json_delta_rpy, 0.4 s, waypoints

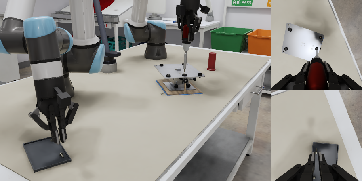R 429 -731 71, 22 -9 -97, -34 -94 1, 9. L 493 -86 249, -2 0 -100, 88 -47 -2, 38. Camera 962 -1166 433, -52 78 -34, 83 56 0

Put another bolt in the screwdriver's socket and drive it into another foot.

{"right": {"position": {"x": 2.2, "y": -0.2, "z": -11.5}}, "left": {"position": {"x": 0.3, "y": 1.7, "z": -2.8}, "rotation": {"roll": 0.1, "pitch": -0.1, "yaw": 0.0}, "grip": 0.33}}
